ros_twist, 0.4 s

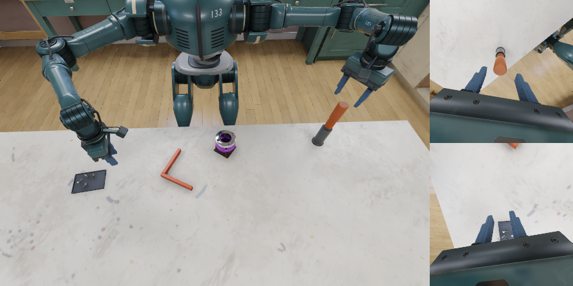R 519 -304 115, -1 1 -100, 96 29 -1, 34. L 399 473 255, 0 -1 -100, -82 -58 0, 61. Base. Camera 882 43 724, -56 0 -83, 2 100 -1

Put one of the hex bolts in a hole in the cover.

right_twist: {linear: {x: 0.047, y: -0.211, z: -0.002}, angular: {x: -0.03, y: -0.01, z: -0.40}}
right_gripper: {position: 0.025}
left_twist: {linear: {x: 0.000, y: 0.000, z: 0.000}, angular: {x: 0.00, y: 0.00, z: 0.00}}
left_gripper: {position: 0.061}
cmd_vel: {linear: {x: 0.000, y: 0.000}, angular: {z: 0.000}}
